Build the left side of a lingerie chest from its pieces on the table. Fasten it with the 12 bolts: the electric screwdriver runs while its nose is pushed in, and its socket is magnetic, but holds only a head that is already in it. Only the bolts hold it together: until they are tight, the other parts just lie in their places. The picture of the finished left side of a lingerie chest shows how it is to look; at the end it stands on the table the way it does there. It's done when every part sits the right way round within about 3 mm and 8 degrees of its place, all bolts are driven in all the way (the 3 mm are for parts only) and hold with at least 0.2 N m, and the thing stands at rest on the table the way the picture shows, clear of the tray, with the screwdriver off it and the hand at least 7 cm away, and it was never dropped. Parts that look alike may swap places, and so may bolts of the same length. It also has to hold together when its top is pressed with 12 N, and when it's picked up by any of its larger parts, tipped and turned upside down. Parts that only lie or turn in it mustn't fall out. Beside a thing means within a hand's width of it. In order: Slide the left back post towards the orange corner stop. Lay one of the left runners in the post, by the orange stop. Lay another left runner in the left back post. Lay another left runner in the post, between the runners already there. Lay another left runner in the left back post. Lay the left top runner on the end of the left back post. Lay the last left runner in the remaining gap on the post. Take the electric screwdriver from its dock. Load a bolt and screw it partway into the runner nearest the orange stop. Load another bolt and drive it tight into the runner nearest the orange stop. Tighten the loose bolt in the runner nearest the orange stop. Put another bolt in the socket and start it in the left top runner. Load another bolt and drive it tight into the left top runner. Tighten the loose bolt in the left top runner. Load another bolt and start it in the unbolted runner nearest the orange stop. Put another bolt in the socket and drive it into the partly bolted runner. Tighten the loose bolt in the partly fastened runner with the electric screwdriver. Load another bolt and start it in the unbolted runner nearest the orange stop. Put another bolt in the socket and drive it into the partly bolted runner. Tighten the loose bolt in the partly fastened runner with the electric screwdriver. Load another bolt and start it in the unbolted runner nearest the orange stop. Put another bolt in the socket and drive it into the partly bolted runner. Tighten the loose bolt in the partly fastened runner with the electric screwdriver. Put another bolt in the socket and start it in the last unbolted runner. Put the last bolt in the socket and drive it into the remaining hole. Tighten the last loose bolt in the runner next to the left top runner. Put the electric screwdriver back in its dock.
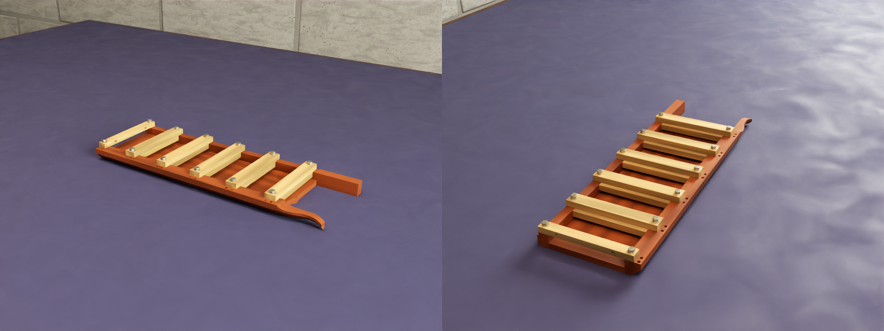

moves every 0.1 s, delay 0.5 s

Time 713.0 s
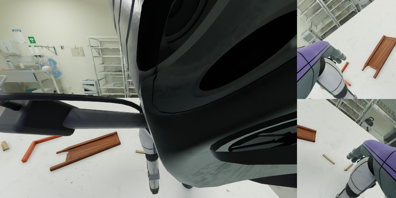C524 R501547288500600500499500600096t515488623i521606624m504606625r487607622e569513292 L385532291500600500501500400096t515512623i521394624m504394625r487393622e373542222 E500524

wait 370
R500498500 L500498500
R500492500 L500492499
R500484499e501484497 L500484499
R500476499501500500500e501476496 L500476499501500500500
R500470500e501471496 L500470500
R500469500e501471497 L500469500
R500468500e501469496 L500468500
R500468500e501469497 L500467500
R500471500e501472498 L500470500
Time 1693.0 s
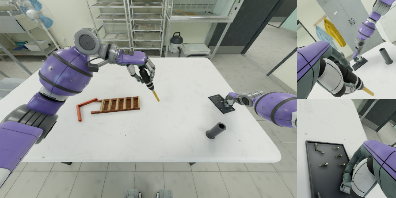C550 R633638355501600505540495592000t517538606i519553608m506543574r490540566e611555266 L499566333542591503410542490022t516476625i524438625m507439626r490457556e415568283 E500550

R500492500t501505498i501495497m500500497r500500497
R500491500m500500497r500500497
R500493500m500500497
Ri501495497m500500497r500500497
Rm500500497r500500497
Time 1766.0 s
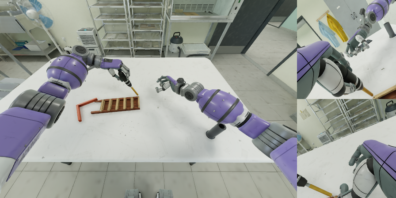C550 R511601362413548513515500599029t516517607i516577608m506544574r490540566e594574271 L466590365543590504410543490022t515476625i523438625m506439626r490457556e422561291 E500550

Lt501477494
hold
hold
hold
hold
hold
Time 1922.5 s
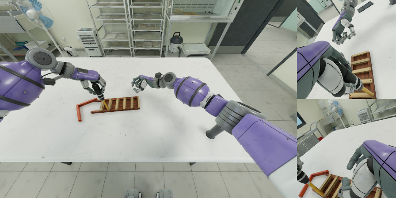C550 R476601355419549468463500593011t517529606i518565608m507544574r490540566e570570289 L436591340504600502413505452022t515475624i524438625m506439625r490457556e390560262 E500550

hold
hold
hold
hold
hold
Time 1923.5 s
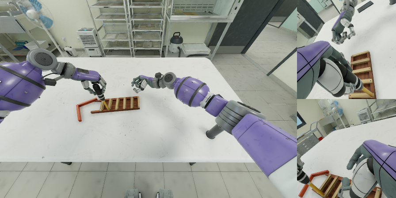C550 R476601355419549468463500593011t517529606i518565608m507544574r490540566e570570289 L437592340504600502413504452022t515475624i524438625m506439625r490457556e390560262 E500550

hold
L500503500
L500500500
L500499500
hold
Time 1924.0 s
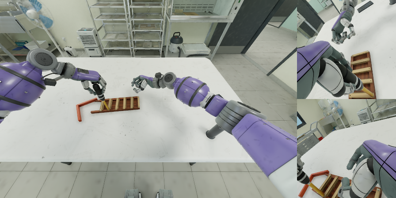C550 R476601355419549468463500593011t517529606i518565608m507544574r490540566e570570289 L437592340504600502413504452022t515475624i524438625m506439625r490457556e390560262 E500550

L500501500
hold
hold
hold
hold
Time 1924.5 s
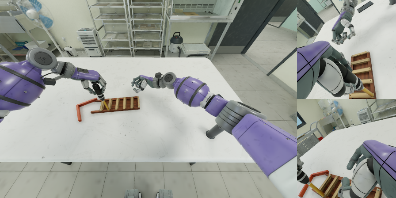C550 R476601355419549468463500593011t517529606i518565608m507544574r490540566e570570289 L437591340504600502413504452022t515475624i524438625m506439625r490457556e390560262 E500550

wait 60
Lt500478494
hold
hold
Lt501478494
Lt502478494
hold
hold
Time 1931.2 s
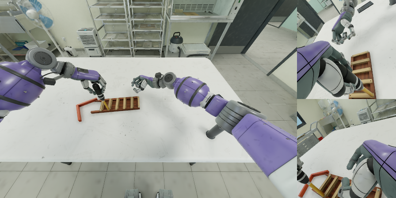C550 R476601355419549468463500593011t517529606i518565608m507544574r490540566e570570289 L437591340504600502412504452022t515475624i524438625m506439625r490457556e390560262 E500550

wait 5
Lt503478494
R505501500500501499500t500504500i500496500 L506501501500500503500
R517503501500502497500t500502499i500498499r500500499 L518501503499500511500
R530505502500503495500m500500498r500500498 L528502504498500517500
R542506503500504493500t500501499i500499499 L532503505497500520500
R548506502499505491500m500500497r500501498 L530506504498500520500
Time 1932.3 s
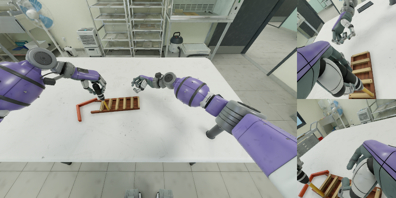C550 R476601355419549468463500593011t517529606i518565608m507544574r490540566e570570289 L437591340504600502412504452022t514475624i524438625m506439625r490457556e390560262 E500550

R553506501499505490500e535483490 L529509503498500521500
R553506502499505490500 L523507502499500516500
R553505504500506489500i500499500r500500499 L513503502499500509500t501478494
R550505503500506488500 L503498501
R551505502500506488500t500501500 L500494501
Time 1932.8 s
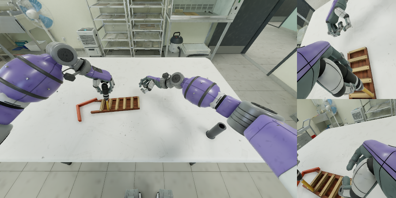C550 R493604356422557473470504595007t517532605i518563607m507544572r490540564e582567286 L448592341476597498415478452022t515475624i524438625m506439625r490457556e398560274 E500550

R553506501499506488500e522483488 L500492500
R554506501499506489500 L500490500
R553505502500506488500i500499500 L500488501
R553508503500506488500 L501486504
R553507505500506488500e513488491 L503486508
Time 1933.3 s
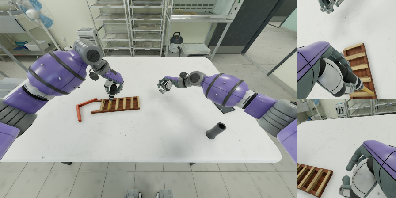C550 R518609356431570480480509598006t517532605i518562607m507544570r490541562e595563280 L454596341462592497419465453022t515475624i524438625m506439626r490457556e406562280 E500550

R552507504500506488500t500500501i500500501m499499503r500499504 L504491511
R552506503501506488500 L503496510
R551506501501506489500m500500502 L502499506
R552506500501506488500m500501502
R552508501501506488500
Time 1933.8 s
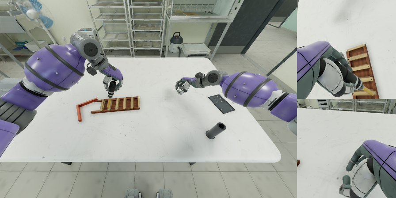C550 R549612359447583487494512599004t517533605i518561607m507544570r490541562e606553274 L454588344462592497419465452022t515475624i524438625m506439626r490457556e406557283 E500550

R552508504501507488500e506494495 L500499500
R552510506501507489500 Le498498500
R554510506501507488500
R554511505502507488500
R552513504502507488500
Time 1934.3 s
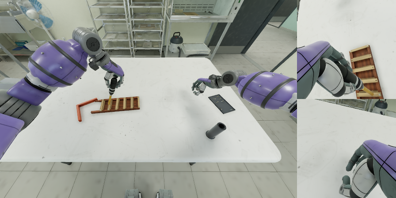C550 R576615360464593493508510599005t517533606i518561608m506543574r490540566e611549269 L455587347462592497419465452022t515475624i524438625m506439626r490457556e408556285 E500550

R549513504502507488500
R543516503502507488500
R535519502503507489500
R523521500502505491500
R510521499502504493500
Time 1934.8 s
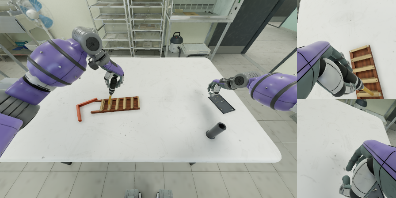C550 R604621363483598499522505598005t517533606i518561608m506544574r490540566e611549269 L455587347462592497419465452022t515475624i524438625m506439626r490457556e408556285 E500550

R503517499e495505504
R499509500501501498500
hold
hold
hold
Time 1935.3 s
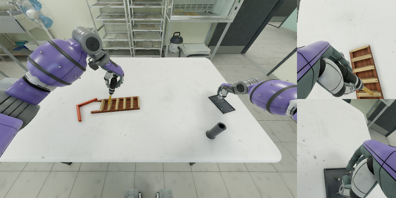C550 R620630364500600503532497595005t517533606i518561608m506544574r490540566e609553270 L455587347462592497419465452022t515475624i524438625m506439626r490457556e408556285 E500550

hold
hold
hold
hold
hold
hold
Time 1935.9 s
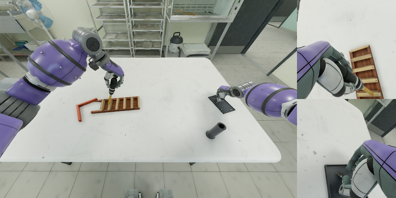C550 R620632364501600504532496595005t517533606i518561608m506544574r490540566e608553271 L455587347462592497419465452022t515475624i524438625m506439626r490457556e408556285 E500550

Lt500478494
hold
hold
hold
Lt501478494
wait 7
Lt502478494
hold
hold
hold
hold
hold
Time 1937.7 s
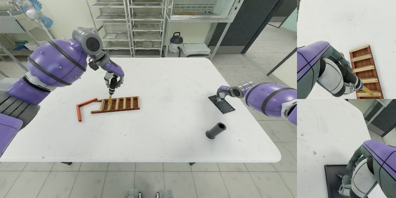C550 R620632364501600504532496595005t517533606i518561608m506544574r490540566e608553271 L455587347462592497419465452022t515475625i524438625m506439626r490457556e408556285 E500550

hold
hold
hold
hold
hold
hold
hold
hold
hold
hold
hold
hold
hold
hold
hold
hold
hold
hold
hold
hold
hold
hold
hold
hold
Lt501478494
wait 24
R500501500 L502498499
R498504501499503500500 L509493495501500497500
R496508502499505500500 L517487491503500493500
R494510503500506500500 L524483486504501489500
R495510502500505500500 L529481483504501486500
R497508502500503500500 L531483481504501484500
R499506501 L530485482505500483500
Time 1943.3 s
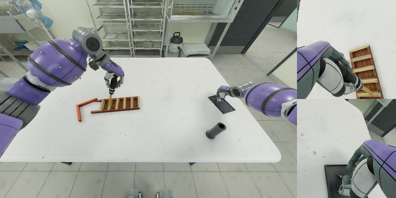C550 R620633364501600504533496594005t517533606i518561608m506544574r490540566e608553271 L455587346462593497419465452022t515475625i524438625m506439626r490457556e408556285 E500550

R500505500 L529485482505500482500
R500504499 L528485483505501482500
R500503500 L527485483505501483500
R500503500 L526486484505501483500
R500503500 L527486484505501484500
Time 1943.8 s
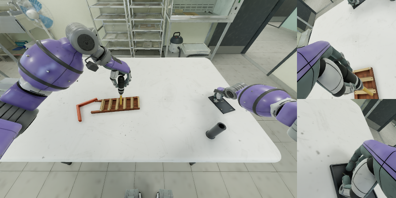C550 R618638365501600503540497592005t517533606i518561608m506544574r490540566e604557274 L471578338487599505413491452022t515475625i524438625m506439626r490457556e406560282 E500550

R500503500 L528486485505501485500
L525487486504500487500
L522488487503500489500
L519490489502500492500
Ri499501500 L515492492502501495500
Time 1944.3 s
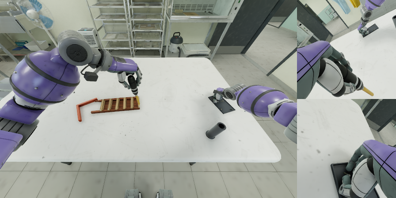C550 R618638365501600503540496591004t517533606i518561608m506544574r490540566e604557274 L485571331515598514414520453022t515475625i524438625m506439626r490457556e405565277 E500550

L509496495501501497500
Ri499502501
hold
Rt501500501
Rt501499501
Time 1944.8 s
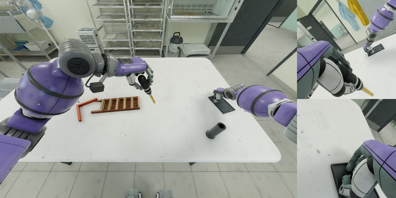C550 R619638366501600504540496591004t517533606i518560607m506544574r490540566e604557274 L498565324533592520419539456022t515475625i524438625m506439626r490457556e408572275 E500550

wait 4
Rt500499501i499502501
hold
L501499500
Lm500511496
hold
Rt500499502
hold
Lm499512495
hold
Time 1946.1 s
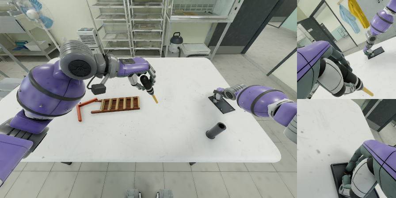C550 R619638366501600503540496591004t518533606i518561608m506544574r490540566e604557274 L499565323534592520420540456022t515475625i524438625m506439626r490457556e409572275 E500550

hold
Rt500498501 Lm500511495
hold
hold
hold
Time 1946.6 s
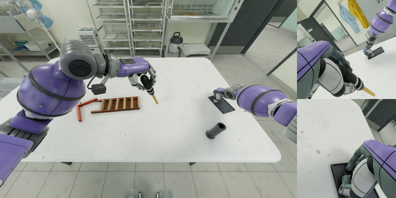C550 R619638366501600503540496591005t517533607i518562608m506544574r490540566e604557274 L499565323534592520420540456022t515475625i524438625m506438626r490457556e409572275 E500550

hold
hold
Lt502478494
Rt500504500i500495500
Ri501495500
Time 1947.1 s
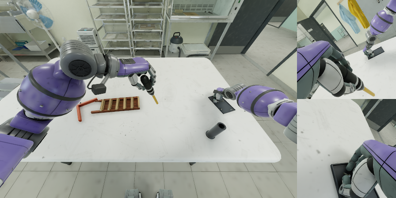C550 R619638366501600503540496591005t517533607i518562608m506544574r490540566e604557274 L499565323534592520420540456022t515475625i524438625m506439626r490457556e409572275 E500550

Ri501495500
Rt500502500i501495500
Ri500495500
Rt500501500i500495500
Rt500502500
Rt500502500
R500502499t500504500
R499500499t500500499i500499500
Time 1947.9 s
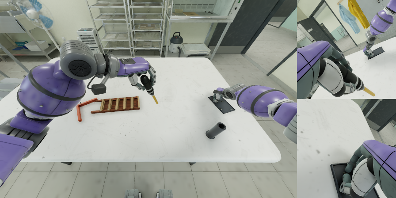C550 R619638366501600503540496591000t517537606i519555608m506544574r490540566e604557274 L499565323534592520420540456022t515475625i524438625m506439626r490457556e409572275 E500550

R500496499t501502498i501497498m500500498r500501498
R500492499m500500497r500500497
R501490498500504500500t501503499i501495498m500500497
R503494494500511500500t500504499i500495498m500500497r500500497
R503498492499517500500t500505498m500500497r500500497
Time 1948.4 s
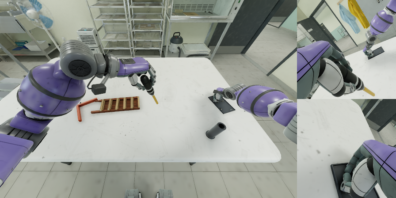C550 R618638366501600503540496591000t517539606i519552608m506544574r490540566e604557274 L499565323534592520420540456022t515475625i524438625m506439626r490457556e409572275 E500550

R503500491500518500500i501495497m500500497
R503500492500518500500m500500497r500500497
R503501491500518500500m500500497
R502501491500518500500m500500497r500501497e499499503
R503501490500519500500m500500497 Lm499512494
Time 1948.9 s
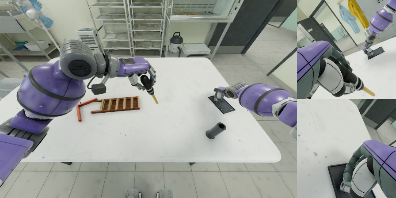C550 R619635364502600503549497587000t518539606i519551608m506544570r490540562e606556272 L499565323534592520420540456022t515475625i524438625m506439626r490457556e409572275 E500550

R505500490500519500500m500500497r500501498
R503499491499518500500m500501498r500501498
R503499491499517500500 Lm500511495
R502499491500518500500i501494496m500501499r500501499
R503500491500518500500
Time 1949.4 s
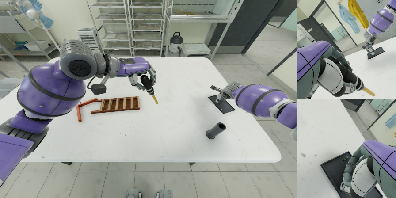C550 R621635359502600503575497567000t518539606i519551608m506544566r490541558e606556273 L499565323534592520420540456022t515475625i524438625m506439626r490457556e409573275 E500550

R503501491500518500500
R503502490499518500500
R503502490499518500500
R504500491500518500500
R503500492500518499500
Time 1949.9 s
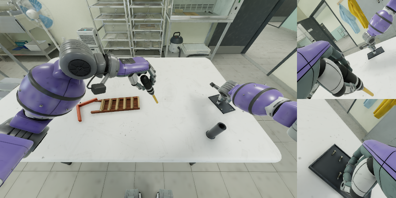C550 R623635354503600502592497539000t518539606i519551608m506545563r490542556e604557274 L499564323534592520420540456022t516475625i524438625m506439626r490457556e409572275 E500550

R503500491499518499500
R502500491499518500500
R503500491500518500500e491499508
R503500491500519500500
R504499491500518500500
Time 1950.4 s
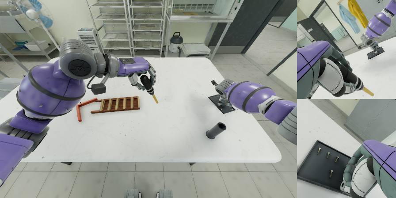C550 R624635349503600501600497508000t518539606i519551608m506545563r490543556e600559277 L499564323534592520420540456022t516475625i524438625m506439626r490457556e409572275 E500550

R503499491500518500500 Li499509497
R503501493500514500500
R501505496
R500506499499502500500
R500505500
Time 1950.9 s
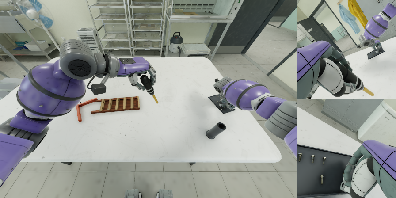C550 R626635344503600500597497475000t518539606i519551608m506545563r490543556e595560281 L499565323534592520420540456022t516475625i524438625m506439626r490457556e409572275 E500550

R500503501t500502499i500497498
Rt500501500i500499500
Rt500499500i500501500
Rt500498500i500502500
Rt500497500i500503500
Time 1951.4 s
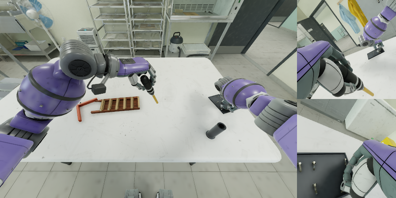C550 R627637342503600499591497460000t518539606i519551608m506545563r490543556e592561283 L499565323534592520420540456022t516475625i525438625m506439626r490457556e409572275 E500550

Rt500494500i499508500m500499503r500499503
Rt500494501i499509500m500499506r500499505
Rt500497500r500499505
Rt500499500m500500506r500499506
Rm500500506r500499505
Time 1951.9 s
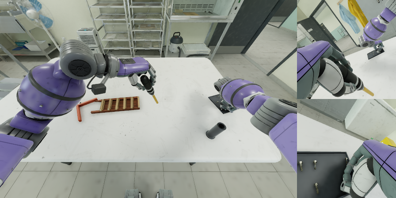C550 R627638342503600499591497460000t517538606i519553608m506545563r490543556e591561284 L499565323534592520420540456022t516475625i525438625m506439626r490457556e409572275 E500550

Rr500499504
Rm500500502
Rm500500501r500500501
Rm500500501
hold
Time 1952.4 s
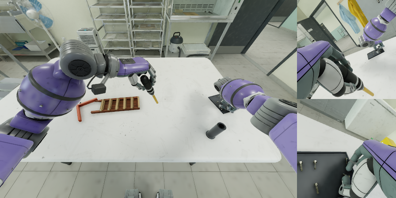C550 R627638342503600499591497460005t517532606i518562608m506544570r490541563e591561284 L499565323534592520420540456022t516475625i525438625m506439626r490457556e409572275 E500550

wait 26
R500499500
R499497500
R499493500
R499490500
R500486500
R500484500
R501483500500499500500t500496500i499503499
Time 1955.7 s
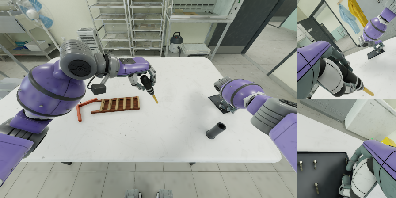C550 R627637342503600499591497460006t517532606i518562608m506544574r490540566e591561284 L499565323534592520420540456022t516475625i525438625m506439626r490457556e409572275 E500550

R501485500500497501500
R501488500499493502500 Li498509497
R500493500498487503500
R500498501498483504500
R501500501498482505500
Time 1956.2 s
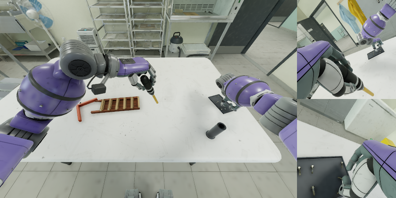C550 R627630342503600499592497460007t517532606i518563608m506544574r490540566e596558282 L499565323534592520420540456022t516475625i525438625m506439626r490457556e409572275 E500550

R501500501498481505500e514493489
R501501501499481505500
R501501500499481505500
R501501500500481505500
R501501501500481504500
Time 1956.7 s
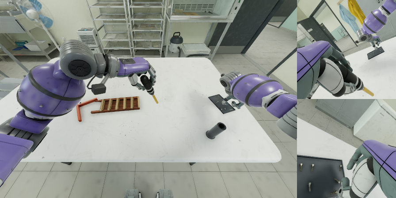C550 R627627342498600496598501482011t517528606i518565607m506544574r490540566e602555277 L499565323534592520420540456022t516475625i524438625m506439626r490457556e409572275 E500550

R501501501501481504500
R500501501501481504500
R501500501501481504500
R500501501502481504500
R501502501502481504500
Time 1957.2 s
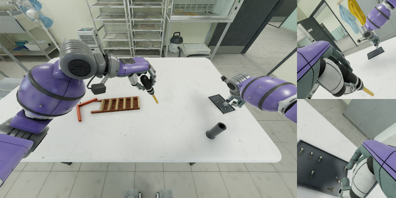C550 R627627343492599492598509516011t517528606i518565607m506544574r490540566e609553270 L499564323534592520420540456022t516475625i524438625m506439626r490457556e409572275 E500550

R501502500502480503500
R501501501503481503500
R501501500503481503500
R500501500503481503500e506494491
R500500500504481502500 Lt501478493
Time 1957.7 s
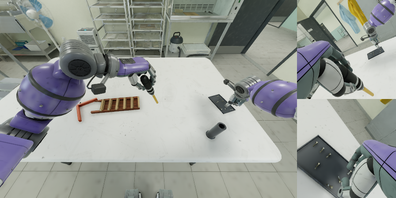C550 R627628343488599491586515548011t517528606i518565607m506544574r490540566e614551264 L499564323534592520420540456022t516475625i524438625m506439626r490457556e409572275 E500550

R500500501504481502500
R501501501504481501500
R501501501504481501500
R501502500504481501500
R501501499504481500500 Lt501478494
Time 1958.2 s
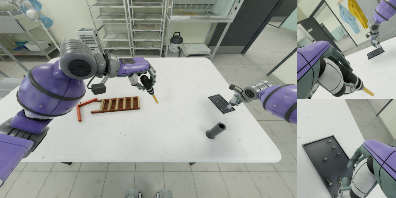C550 R627628344487599492564515575011t517528606i518565607m506544574r490540566e617549259 L499564323534592520420540456022t516475625i524438625m506439626r490457556e409572275 E500550

R501501499504481500500
R500501500504481500500
R500501500504480499500
R499501499504480498500
R500501499504480498500
